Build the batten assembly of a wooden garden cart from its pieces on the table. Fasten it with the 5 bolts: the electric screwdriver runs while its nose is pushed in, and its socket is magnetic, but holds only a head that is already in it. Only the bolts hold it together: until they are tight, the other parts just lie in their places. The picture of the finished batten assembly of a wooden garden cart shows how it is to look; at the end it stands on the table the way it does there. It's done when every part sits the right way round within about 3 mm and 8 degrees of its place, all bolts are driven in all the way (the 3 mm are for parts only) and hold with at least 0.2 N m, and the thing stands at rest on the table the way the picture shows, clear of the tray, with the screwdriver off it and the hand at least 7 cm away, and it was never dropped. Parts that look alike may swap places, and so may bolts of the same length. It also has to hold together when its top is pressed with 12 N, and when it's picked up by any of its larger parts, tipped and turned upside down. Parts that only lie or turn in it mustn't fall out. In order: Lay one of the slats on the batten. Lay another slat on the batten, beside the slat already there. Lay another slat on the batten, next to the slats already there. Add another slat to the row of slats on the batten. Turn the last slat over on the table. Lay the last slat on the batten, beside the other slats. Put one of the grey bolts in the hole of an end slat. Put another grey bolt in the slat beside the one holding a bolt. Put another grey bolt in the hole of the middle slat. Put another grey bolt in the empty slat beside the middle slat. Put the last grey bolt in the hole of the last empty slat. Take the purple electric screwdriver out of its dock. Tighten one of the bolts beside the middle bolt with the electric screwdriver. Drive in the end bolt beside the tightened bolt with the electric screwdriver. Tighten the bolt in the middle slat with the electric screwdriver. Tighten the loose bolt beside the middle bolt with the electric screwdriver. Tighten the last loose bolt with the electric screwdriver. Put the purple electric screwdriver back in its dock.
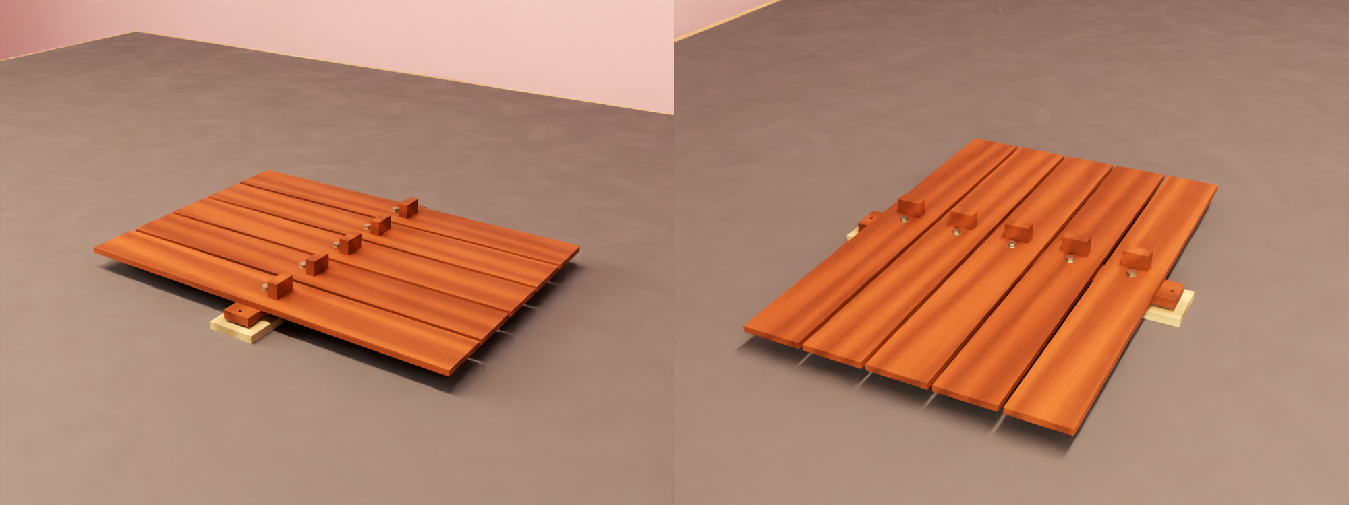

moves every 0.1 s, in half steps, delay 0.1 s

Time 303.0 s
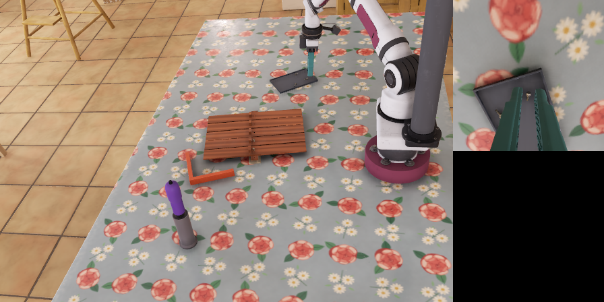C540 R539738625490599499495498400014

hold
hold
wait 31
R499504501
R493518501500502500500
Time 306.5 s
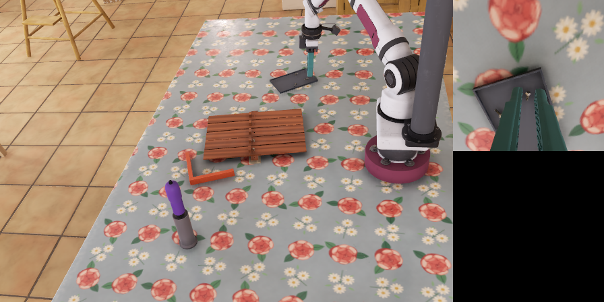C540 R539739625490599499495498400014

R492528500500504500500
R493526501
R497518500
hold
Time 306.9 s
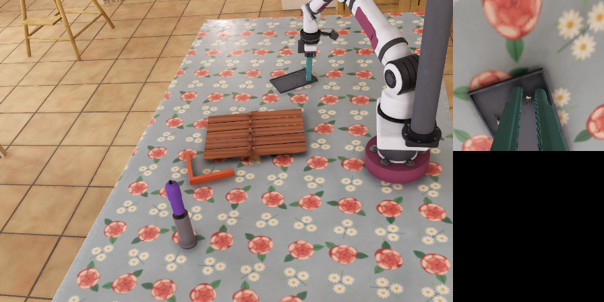C540 R537744625490599499493498400014

R500504500
hold
R500502500500500500486
hold
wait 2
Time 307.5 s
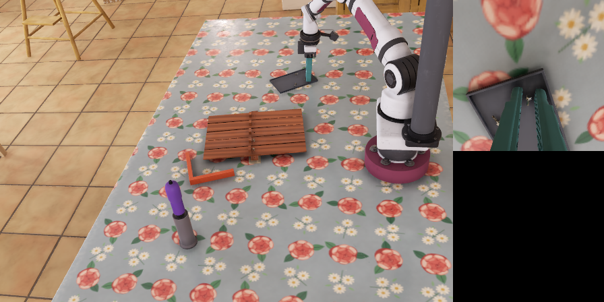C540 R537744626490600499493498400006

hold
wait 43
R499486499
R499460496499502501500
R488444478490518509500
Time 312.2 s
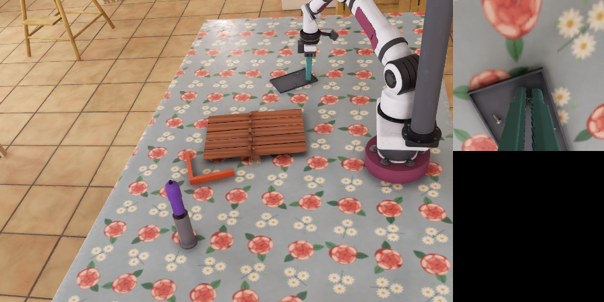C540 R537740625490599499493498400006

R474446451474542522500
R459464426459562529500
R451480414449572533500
R449490411442576534500
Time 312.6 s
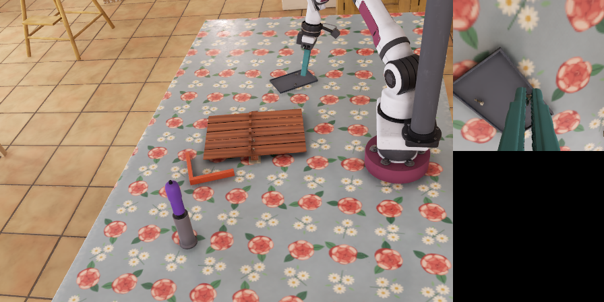C540 R530732613469594484459472413006

R448492414438576533500
R448492417432574530500
R448490420430572527500
R448486423427568524500
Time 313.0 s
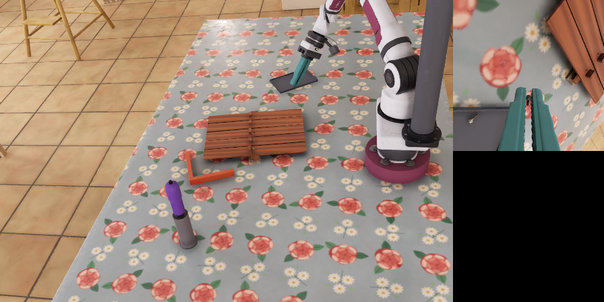C540 R519730596439574470435432465006

R451486426424566521500
R449486427423564517500
R448486428420564514500
R449486430419562509500
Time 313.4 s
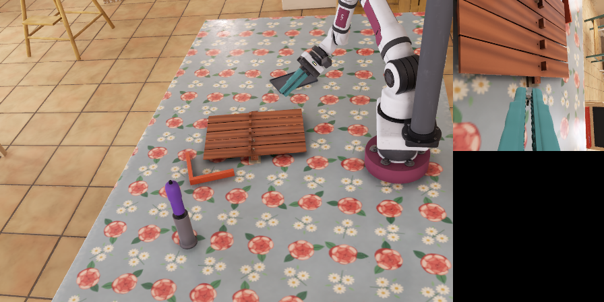C540 R509727582418549471443425534006

R449486430416560506500
R445488425416558504500
R443490420417556498500
R441494418421552494500
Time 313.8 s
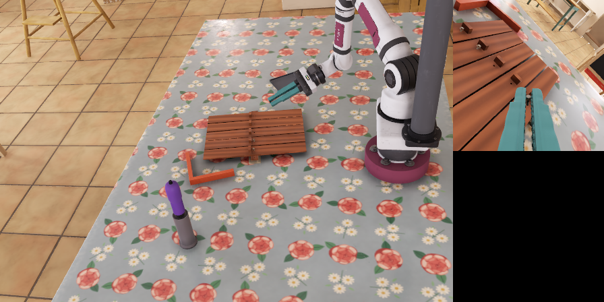C540 R498725568407534485471461587006

R441500418428546493500
R450516434448534494500
R462538456469520496500
R473546476487508498500
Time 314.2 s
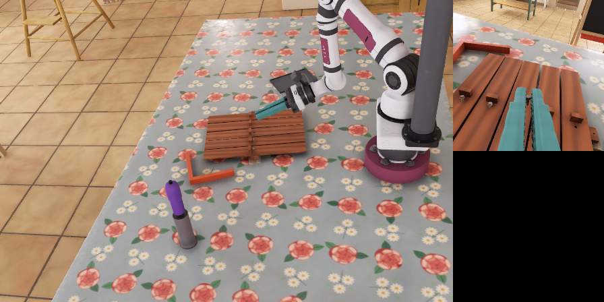C540 R488729555406535495494498600006

R482542489
R492526497
R497512500
hold
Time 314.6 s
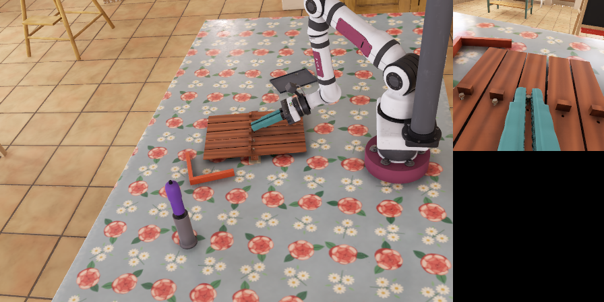C540 R485735554406535495495499600006

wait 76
R500502500
R500504503
R500506503
R501508501
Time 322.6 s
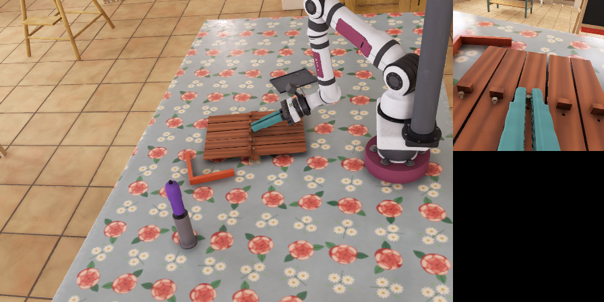C540 R485735554406535495495500600006

R500506500
R500504500
hold
R500502500
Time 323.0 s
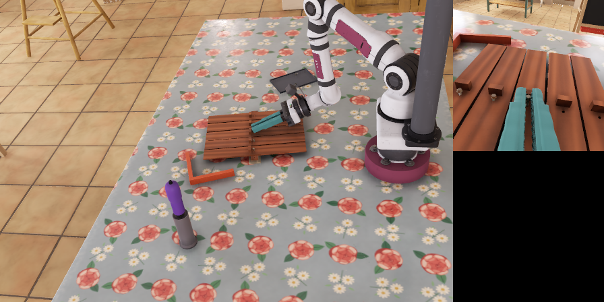C540 R486736554406535495495499600006

hold
R501502501
hold
R499502501
hold
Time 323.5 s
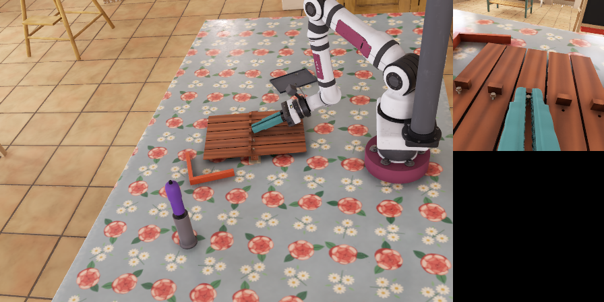C540 R486737554406535495495500600006

R500504500
R501502499
hold
hold
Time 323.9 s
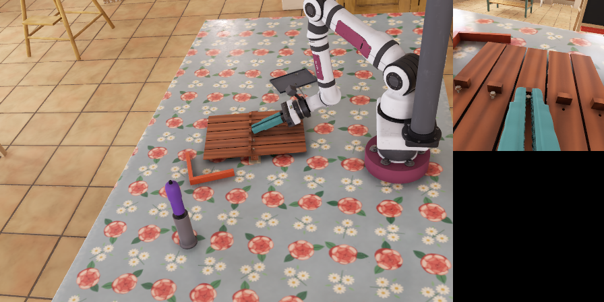C540 R486737554406535495495499600006

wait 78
R500502500
R500504500500500500515
R500504500500500500507
hold
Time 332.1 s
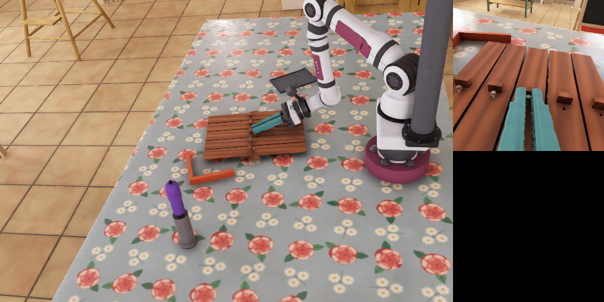C540 R486738554406535495495500600017

hold
hold
hold
hold
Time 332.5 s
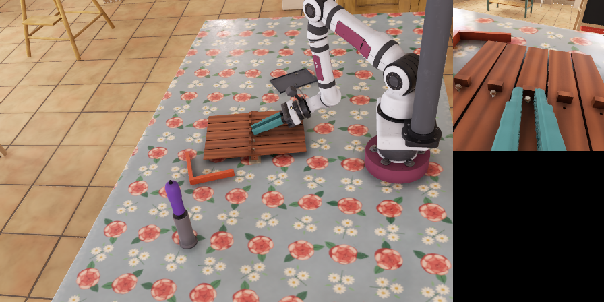C540 R486738554406535495495499600013

hold
R500498500
R514486501
R530470503
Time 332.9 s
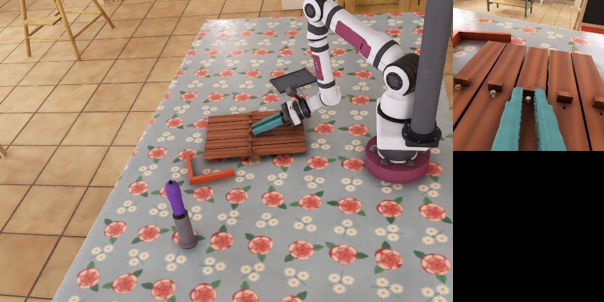C540 R486738554406535495495499600013

R539448510500498497500
R536432519500496494500
R535446544501488483500
R538474574503480470487
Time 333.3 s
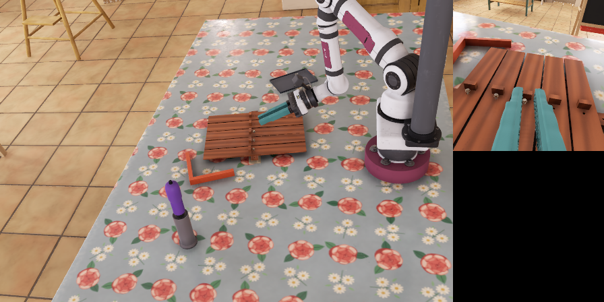C540 R493727557408538494493500600013

R543498597506478459500
R545508605509476454500
R545512608512476454500
R543512609516476455500
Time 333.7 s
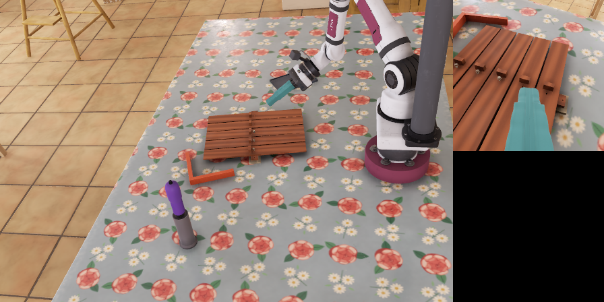C540 R501726575424562481476500597000

R545514611517478457500
R545514608519478456500
R546514610522478456500
R545512611523476457500
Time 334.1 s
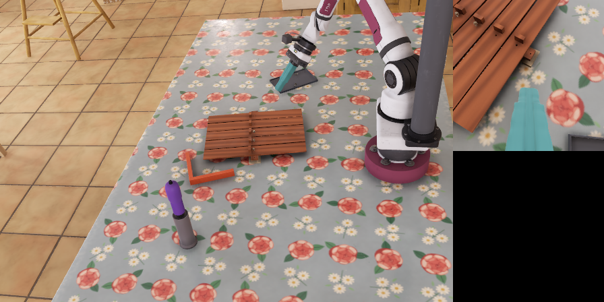C540 R510728597449583478459499591000

R543512609524476459500
R544512607526476460500
R544512607527476462500
R544512607530476462500
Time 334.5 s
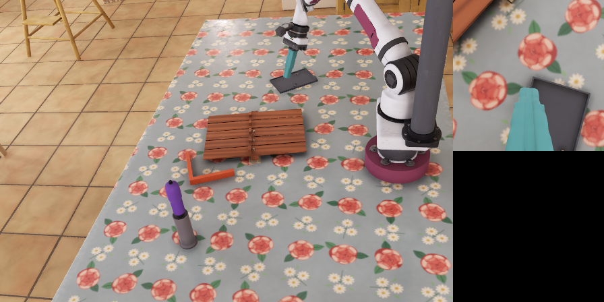C540 R519730618477596485444499583000

R540522597530478467500
R533532581525482474500
R520544552516490482500
R506548524509496492500
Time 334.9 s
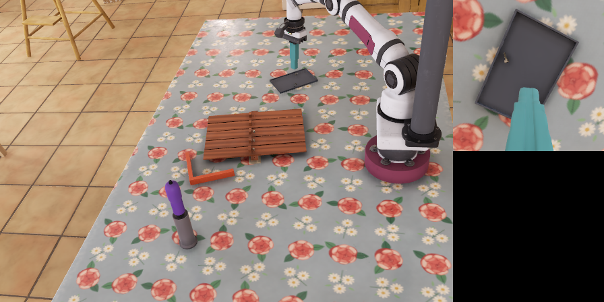C540 R526735636499600500432499574000

R500540506
R499526501
R499512501
R499504501
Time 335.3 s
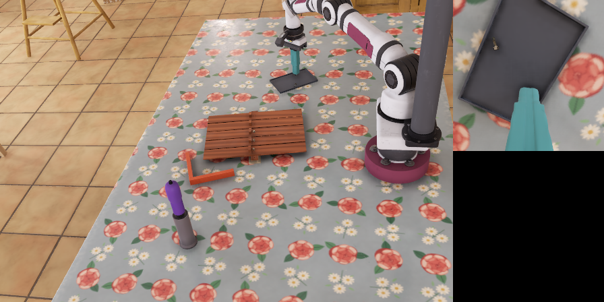C540 R527742637501600502432499573000

hold
hold
hold
hold
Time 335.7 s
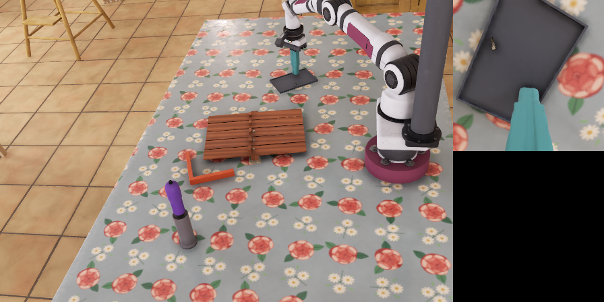C540 R527742637501600503432499573000

hold
R500504497
R498504491
R493504487
R492504486
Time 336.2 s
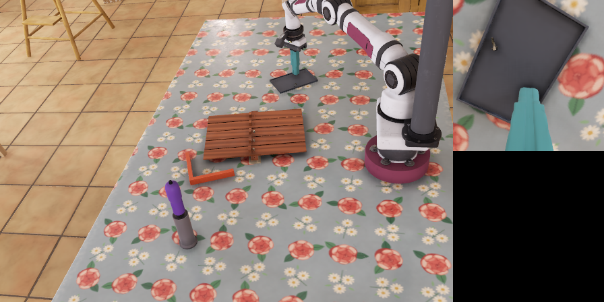C540 R526742636501600503432498573000

R495502488
R497494494
R500492497
R500492500
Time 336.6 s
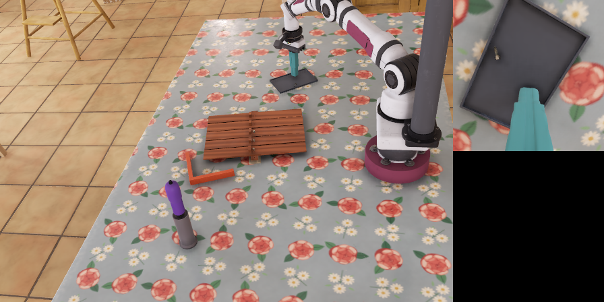C540 R525741635501600503432499573000

hold
hold
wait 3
R499498499500500500526
R499490499503500497500
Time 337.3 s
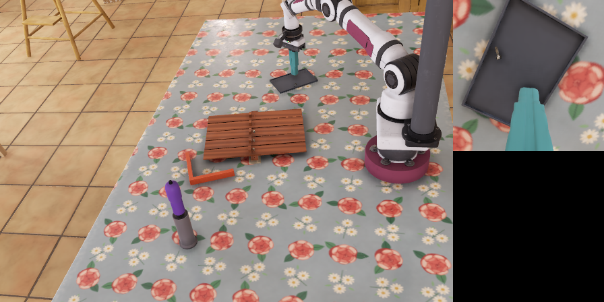C540 R525741635501600503432499573000

R496484498506500495500
R494486497507500493500
R494492497507500493500
hold
